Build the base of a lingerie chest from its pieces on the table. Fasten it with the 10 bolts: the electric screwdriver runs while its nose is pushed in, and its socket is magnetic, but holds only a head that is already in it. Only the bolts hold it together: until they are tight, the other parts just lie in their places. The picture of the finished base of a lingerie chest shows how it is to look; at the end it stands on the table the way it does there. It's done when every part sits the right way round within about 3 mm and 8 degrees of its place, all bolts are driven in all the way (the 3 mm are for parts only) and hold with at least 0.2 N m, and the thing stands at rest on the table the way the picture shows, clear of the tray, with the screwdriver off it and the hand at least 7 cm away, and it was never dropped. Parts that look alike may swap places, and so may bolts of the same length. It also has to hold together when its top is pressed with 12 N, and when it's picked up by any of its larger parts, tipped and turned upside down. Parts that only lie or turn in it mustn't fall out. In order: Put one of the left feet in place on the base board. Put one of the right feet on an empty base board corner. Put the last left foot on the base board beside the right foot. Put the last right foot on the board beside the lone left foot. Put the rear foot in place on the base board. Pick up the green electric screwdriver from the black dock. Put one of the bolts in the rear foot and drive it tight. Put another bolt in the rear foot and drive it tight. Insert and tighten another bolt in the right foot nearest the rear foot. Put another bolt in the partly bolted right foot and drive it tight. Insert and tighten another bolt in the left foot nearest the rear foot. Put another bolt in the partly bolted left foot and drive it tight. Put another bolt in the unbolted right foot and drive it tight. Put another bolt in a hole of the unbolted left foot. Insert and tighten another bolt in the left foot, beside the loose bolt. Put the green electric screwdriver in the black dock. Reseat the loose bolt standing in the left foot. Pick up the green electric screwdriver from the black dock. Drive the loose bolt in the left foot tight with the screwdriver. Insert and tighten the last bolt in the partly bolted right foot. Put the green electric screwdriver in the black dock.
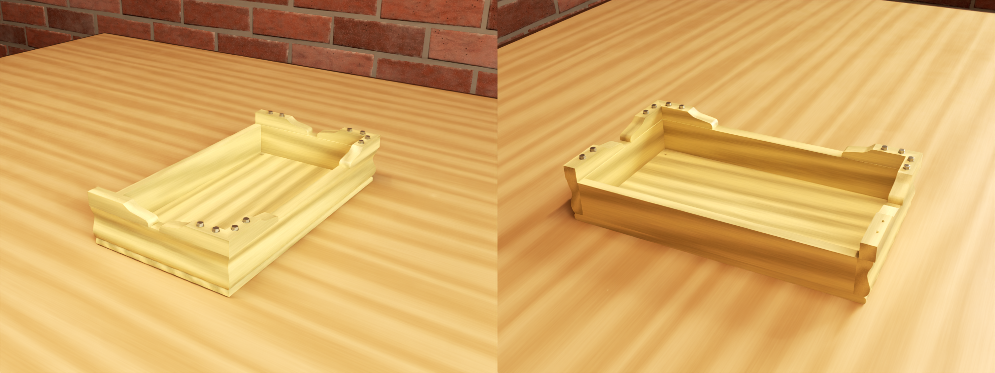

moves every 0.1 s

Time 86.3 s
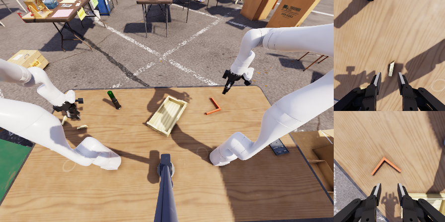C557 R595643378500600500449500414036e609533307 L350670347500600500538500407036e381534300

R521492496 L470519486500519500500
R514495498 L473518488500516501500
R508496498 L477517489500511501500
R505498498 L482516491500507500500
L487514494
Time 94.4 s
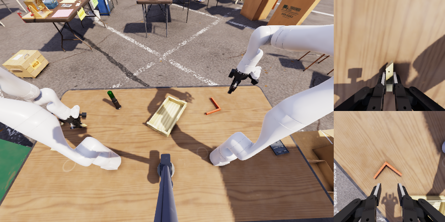C557 R601641377500600500449500414036e610533304 L344694342499600499527500404013e363544310

L522475504
L537479507500498500500
L548484510500496500500
L553490511499495500500
L553492511500494500500
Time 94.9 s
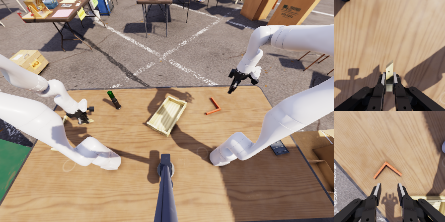C557 R601641377500600500449500414036e610533304 L363684346499600499532499405013e379536309

L554496510500493500500
L553498510500493499500
L553498510500493499500
L554497510500494499500
L554496511500494500500
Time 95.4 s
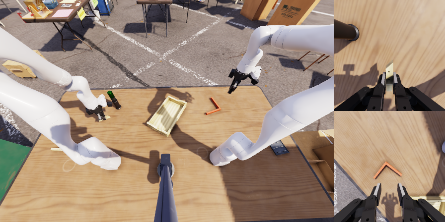C557 R601641377500600500449500414036e610533304 L392682351500600499544499410013e395534313

L554497510501493500500
L554497510501493500500
L554497510500494499500
L553497511500494499500
L554498510500493499500
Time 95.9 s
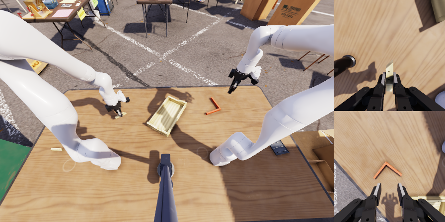C557 R601641377500600500449500414036e610533304 L417681356499600499554500416013e409533318

L554498511500493500500
L553498510500493500500
L553498510500493499500
L553498510500493499500
L554497511500494500500
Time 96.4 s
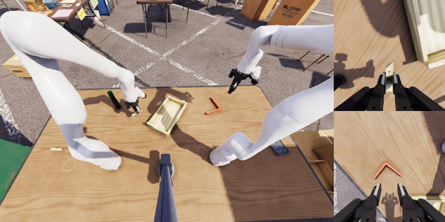C557 R601641377500600500449500414036e610533304 L445680361500600499564499423013e423536323

L554497510501494500500
L554498510501493500500
L553498511500493499500
L554498511500494499500
L553498510500494500500
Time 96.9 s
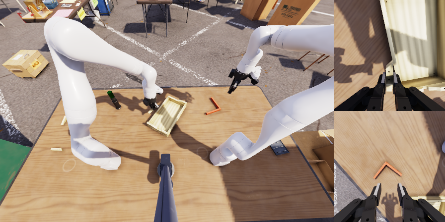C557 R601641377500600500449500414036e610533304 L477678367500600500574500433013e439541329

L554498510500493500500
L554497511501493500500
L554497510500493500500
L553497510500493500500
L553498511501494500500
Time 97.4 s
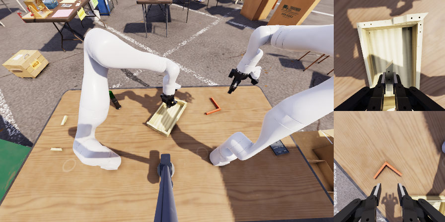C557 R601641377500600500449500414036e610533304 L505676372500600499582500443013e456550333

L553499510501495500500
L549502509500496500500
L542505509500497499500
L534509508500498499500
L527510506
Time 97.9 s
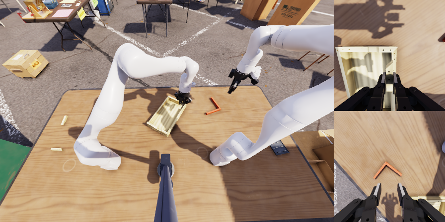C557 R601641377500600500449500414036e610533304 L527677376500600499586500448013e472563336

L518512504
L509514502
L504513501
L501510500
L501507500
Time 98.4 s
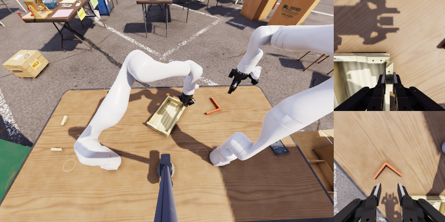C557 R601641377500600500449500414036e610533304 L534684378500600500586500449013e476568338

L500506500
L500504500
hold
L499501500
L500501500
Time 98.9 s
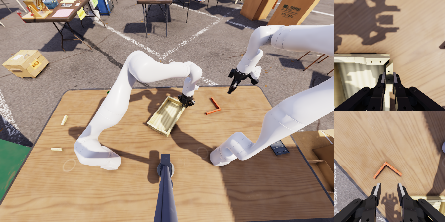C557 R601641377500600500449500414036e610533304 L534686378500600500586500449013e477569339

hold
hold
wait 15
L499501501
L499502502
L499502503
